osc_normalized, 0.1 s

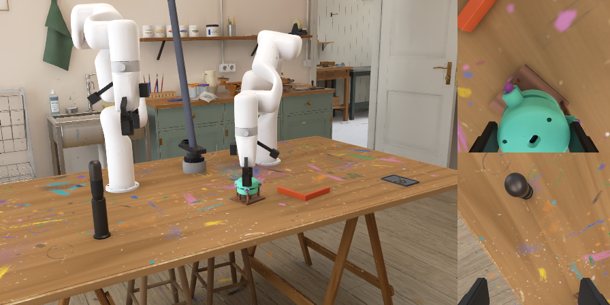R 489 -400 308, 0 0 -100, -89 46 0, 86. L 440 0 83, -2 2 -100, 83 -56 -3, 70. Camera 1656 -730 516, -85 46 -24, 48 88 -3

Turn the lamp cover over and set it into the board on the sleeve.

[0.000, 0.000, 0.000, 0.000, 0.000, 0.000, -0.93, -0.001, -0.003, -0.003, 0.000, 0.000, 0.007, -0.35]
